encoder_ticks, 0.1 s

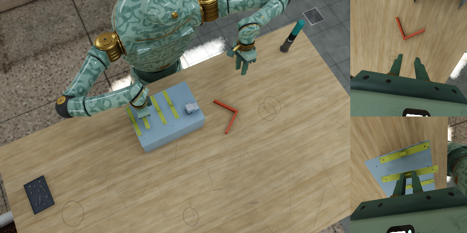R joints 113 55 -74 127 155 -133 37, 421 -221 193, 0 0 -100, -100 6 0, 17. L joints 132 68 -84 134 136 -109 14, 442 245 240, 34 -12 -93, -94 -3 -34, 32. Torso joints 173. Base. Camera 862 -271 1384, -29 13 -95, 43 90 0
3336,2671,1210,3492,3816,537,2470,17,3547,2822,1093,3574,3600,807,2207,32,173,0,0,2048

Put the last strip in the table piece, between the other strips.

3341,2658,1207,3507,3813,553,2448,0,3514,2944,1120,3586,3563,824,2093,32,169,0,0,2048
